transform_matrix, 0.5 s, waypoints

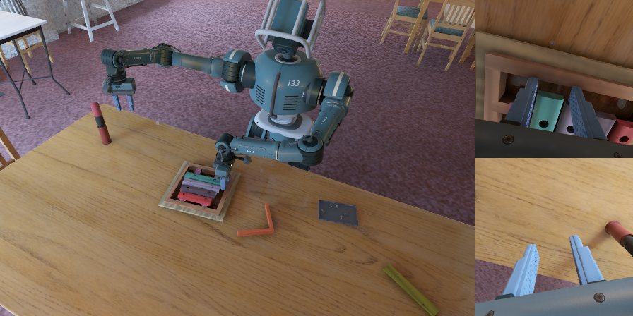R 400 -539 1021, -1 1 -100, 50 -86 -1, 39. L 401 -84 799, 0 0 -100, 98 19 -1, 39. Base. Camera 1164 308 1718, -67 -30 -67, -43 90 3
right matrix: 0.864 0.503 -0.007 0.400 0.503 -0.864 0.006 -0.539 -0.003 -0.009 -1.000 1.021; gripper: 0.039
left matrix: -0.187 0.982 -0.005 0.401 0.982 0.187 -0.004 -0.084 -0.003 -0.005 -1.000 0.799; gripper: 0.039
base: 0.000 0.000 0.000

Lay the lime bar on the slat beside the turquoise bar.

right matrix: 0.864 0.503 -0.008 0.400 0.503 -0.864 0.006 -0.539 -0.004 -0.009 -1.000 1.021
left matrix: -0.186 0.983 -0.005 0.399 0.983 0.186 -0.004 -0.083 -0.003 -0.005 -1.000 0.901
